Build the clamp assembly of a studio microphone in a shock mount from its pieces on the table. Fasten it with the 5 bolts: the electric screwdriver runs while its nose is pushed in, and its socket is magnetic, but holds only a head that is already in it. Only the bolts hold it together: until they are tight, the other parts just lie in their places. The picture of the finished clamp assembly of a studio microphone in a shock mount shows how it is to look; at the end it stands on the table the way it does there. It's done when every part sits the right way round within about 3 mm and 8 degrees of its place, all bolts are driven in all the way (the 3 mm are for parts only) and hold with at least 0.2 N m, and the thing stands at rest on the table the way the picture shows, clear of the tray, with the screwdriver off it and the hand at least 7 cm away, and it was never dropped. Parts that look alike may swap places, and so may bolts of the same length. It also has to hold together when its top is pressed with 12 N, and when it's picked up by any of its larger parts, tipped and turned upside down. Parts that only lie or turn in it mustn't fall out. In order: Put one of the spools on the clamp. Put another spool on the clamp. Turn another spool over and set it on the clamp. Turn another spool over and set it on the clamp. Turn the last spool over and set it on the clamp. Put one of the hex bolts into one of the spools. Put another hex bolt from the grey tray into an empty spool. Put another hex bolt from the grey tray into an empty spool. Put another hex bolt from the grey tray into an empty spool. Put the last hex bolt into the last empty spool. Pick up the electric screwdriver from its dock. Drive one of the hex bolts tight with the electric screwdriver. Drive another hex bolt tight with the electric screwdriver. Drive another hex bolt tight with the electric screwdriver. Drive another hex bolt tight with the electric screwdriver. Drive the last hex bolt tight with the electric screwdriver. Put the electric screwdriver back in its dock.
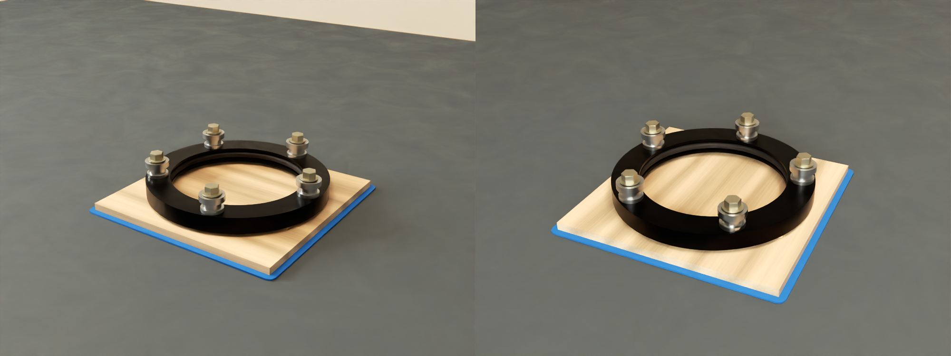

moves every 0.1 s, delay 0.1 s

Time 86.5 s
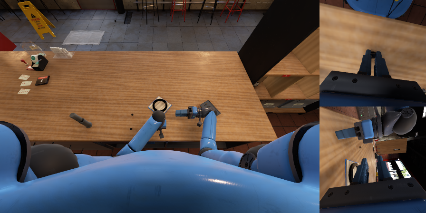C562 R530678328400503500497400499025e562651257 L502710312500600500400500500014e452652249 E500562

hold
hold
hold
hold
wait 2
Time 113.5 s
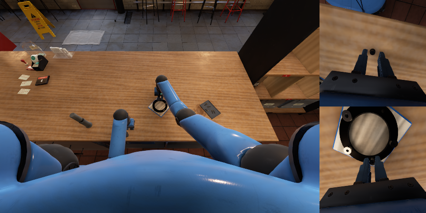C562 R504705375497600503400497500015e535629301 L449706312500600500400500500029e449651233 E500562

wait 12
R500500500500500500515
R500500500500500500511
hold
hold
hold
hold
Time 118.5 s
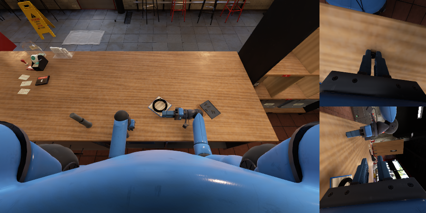C562 R507677327400500501500400499025e558652252 L450708313502600500400502500014e449652233 E500562

L517473505500500482500
L524474508500500476500
L529477510500500473500
L530480510500500472500
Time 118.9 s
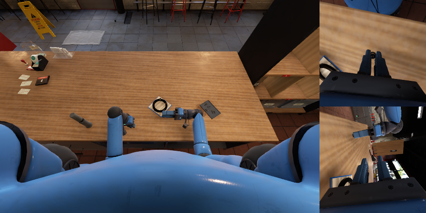C562 R507677327400500501500400499025e558652252 L458697315531595501405531500014e450652237 E500562

L529483510500500471500
L529484510500500471500
L529485509500500471500
L529485508500500471500
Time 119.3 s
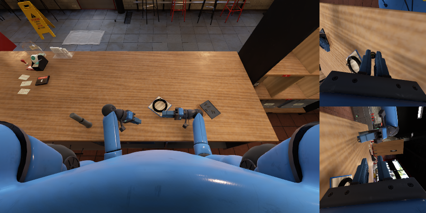C562 R507677327400500501500400499025e558652252 L471690319568574500426568500014e450652243 E500562

L528484509500500471500
L529484509500500472500
L531484510500499472500
L533485509500499473500
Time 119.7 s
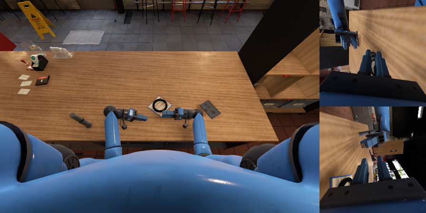C562 R507677327400500501500400499025e558652252 L484683323592538500462592500014e449652247 E500562

L533486509500500475500
L531489507500500480500
L528493504500499485500
L522496502500499492500
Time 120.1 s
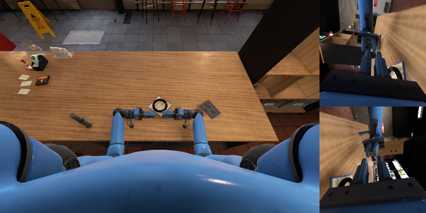C562 R507677327400500501500400499025e558652252 L498677327600505500495600500014e448652251 E500562

L515498500500500497500
L508500499
hold
hold
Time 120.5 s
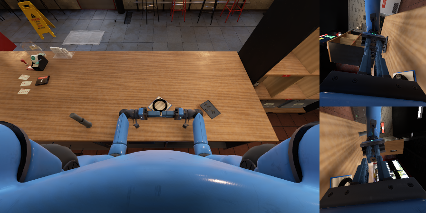C562 R507677327400500501500400499025e558652252 L503677327600500500500600500014e449652252 E500562

hold
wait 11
R499500500
R497500500
R496500500
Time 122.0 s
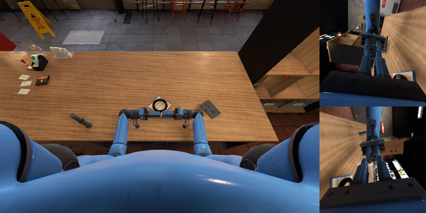C562 R507677327400500501500400499025e558652252 L503677327600500500500600500014e449652252 E500562

R494500500
R493500500
R495499499
R497499499
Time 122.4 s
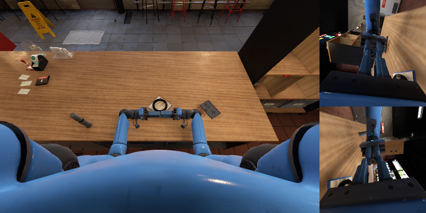C562 R504677327400500501500400499025e557652251 L503677327600500500500600500014e449652252 E500562

R499500500
hold
hold
R500500500500500500485
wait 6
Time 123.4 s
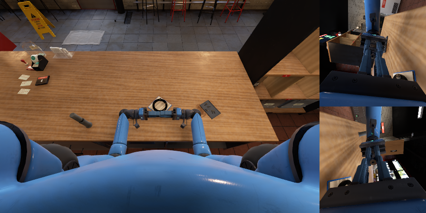C562 R504677327400500501500400499025e557652252 L503677327600500500500600500014e449652252 E500562

hold
hold
L500499500
R500500500500500500495
R500500500500500500504
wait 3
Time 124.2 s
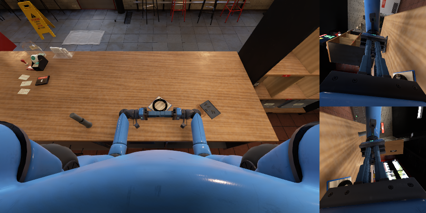C562 R504677327400500501500400499015e557652252 L503677327600500500500600500014e449652252 E500562

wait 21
L500499500500500500515
L500499500500500500513
hold
hold
R502500500 L498500500
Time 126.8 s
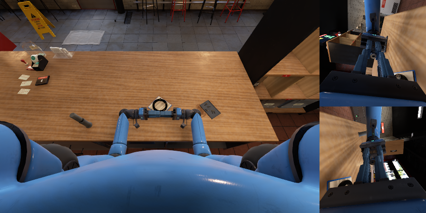C562 R504677327400500501500400499015e557652252 L503677327600500500500600500028e449652252 E500562

R506501501500500498500 L492501500501500502500
R508503505500500493500 L484502502503499506500
R504507510500500485500 L477504505505499512500
R499512514500500479500 L473506507507499518500
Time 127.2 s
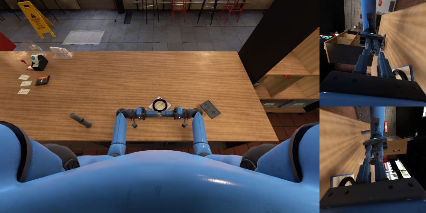C562 R506678329400508501492400500015e557652252 L498677328600507501493600503027e448652251 E500562

R495513516500500475500 L471508509510499522500
R493513516500500472500 L472511511511499525505
R493512515500500471500 L474511512511498525500
R493511515500500472500 L475510511511498525500
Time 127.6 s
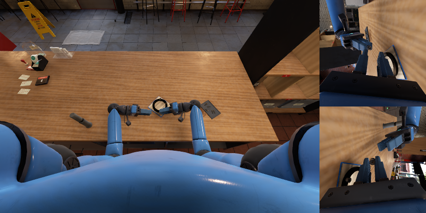C562 R503685336413550500450413500015e557651257 L484682333590543508456588519029e448652251 E500562

R492510514500500472500 L477511511511498526500
R492510513500500472500 L478511511511499526497
R492511513500500472500 L478511511510499525500
R493512513500500472500 L477511511511498525500
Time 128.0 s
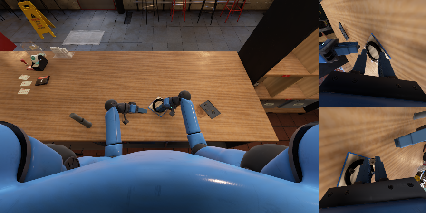C562 R500689342437578500422437500015e554650263 L475686337570569518429564529032e448652249 E500562

R493513513500500472500 L476511512511498525500
R492513512500500472500 L475511512511498525500
R493514512500500474500 L475511512510498523500
R494515511501500477500 L477511510509499521500
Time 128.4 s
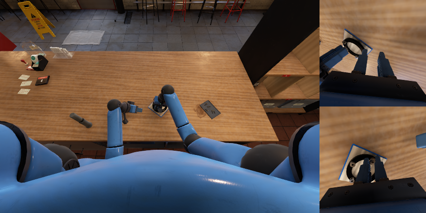C562 R496696348479598500402479500015e542645277 L463692343536587534409524534029e449652245 E500562

R495515508501500481500 L480509510507499517500
R497514505500500487500 L483507508506499513500
R499512502500500494500 L487506506504499509500
R500509500 L492504503502499505500
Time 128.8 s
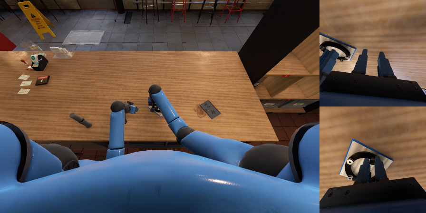C562 R495702351499600500400499500015e536642282 L456695347519589542406503535029e449652243 E500562

L497501502501500502500
L500500500
hold
hold
hold
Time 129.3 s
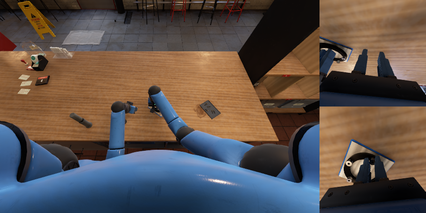C562 R495703351499600500400499500015e535641282 L455696347516589543406500535029e449652243 E500562

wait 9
R500500500
R500501500
R500502500
R500503500
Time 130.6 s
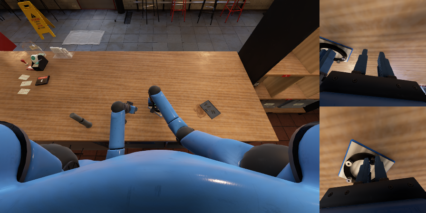C562 R495704351500600500400500500015e535641282 L455696347516589543406500535029e449652243 E500562

R500504500
R500503500
R500502500
hold
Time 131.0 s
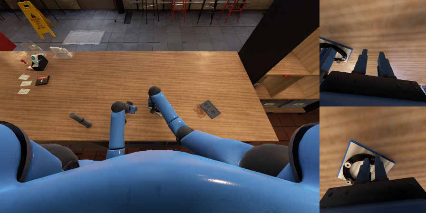C562 R495705351499600500400499500015e535641282 L455696347516589543406500535029e449652243 E500562

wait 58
R500500500500500500514
R500500500500500500511
hold
hold
hold
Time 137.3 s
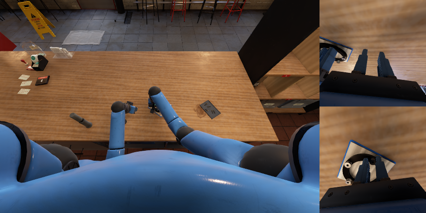C562 R495705351500600500400500500026e535641282 L455696347516589543406500535029e449652243 E500562

hold
R500499500
R501493500500499499500
R505486500499497498500
R518482501497493497500
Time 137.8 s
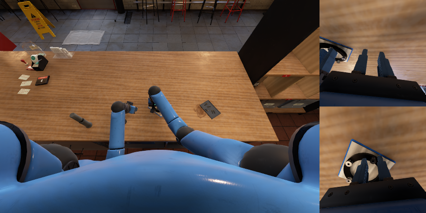C562 R496702351501600500400501498026e535641282 L455696347516589543406500535029e449652243 E500562

R533483502496488496500
R544489502494484494500
R549494502493482492500
R551497502493481491500
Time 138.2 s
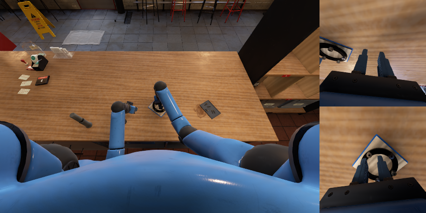C562 R513697352510599493403508476026e540642283 L455696347516589543406500535029e449652243 E500562

R551499502492480491493
R550500503492479491500
R549499503492478491500
R548499503492477490500
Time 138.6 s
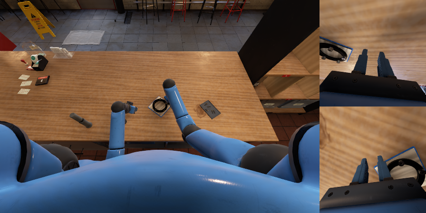C562 R535697353526596487418515445019e544642285 L455696347516589543406500535029e449652243 E500562

R548499503492477490500
R547499503492478490500
R547499504492478490500
R547499504492477490500
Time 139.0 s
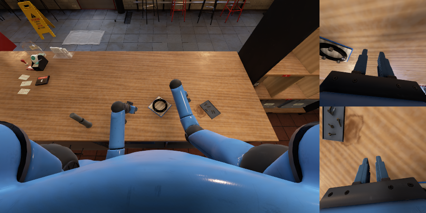C562 R556696354544589488443517419019e548643284 L455696347516589543406500535029e449652243 E500562

R547499504492477490500
R548499504493478490500
R549499504493478490500
R550500505493478491500
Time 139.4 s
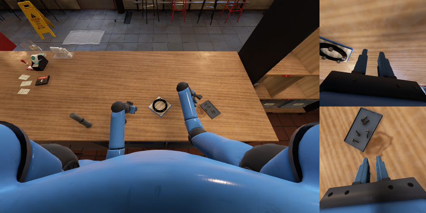C562 R577696356559581495476512404019e552645280 L455696347516589543406500535029e449652243 E500562

R550501505493479491500
R548503505493481492500
R544507504494483493500
R534514503496487494500
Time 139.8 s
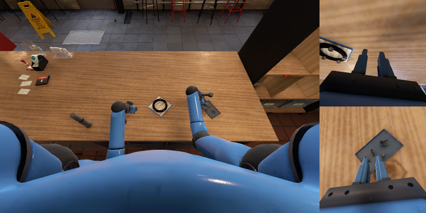C562 R598697358568574505505502400019e557647276 L455696347516589543406500535029e449652243 E500562

R522518502498491496500
R511517501499494498500
R503513500
R500507500
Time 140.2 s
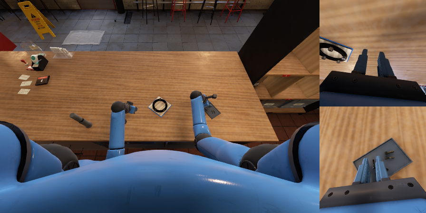C562 R604704358570571509514499401019e559647275 L455696347516589543406500535029e449652243 E500562

hold
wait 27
R500500500
R501502500
R501503500
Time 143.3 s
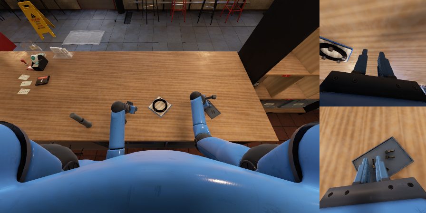C562 R604705359570571510514499401019e559647275 L455696347516589543406500535029e449652243 E500562

R500504500
R500505500
R500505500
R500504500
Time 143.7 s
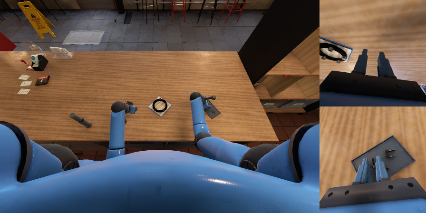C562 R605707359570571509514499401019e559647276 L455696347516589543406500535029e449652243 E500562

R500503500
R500503500
hold
hold
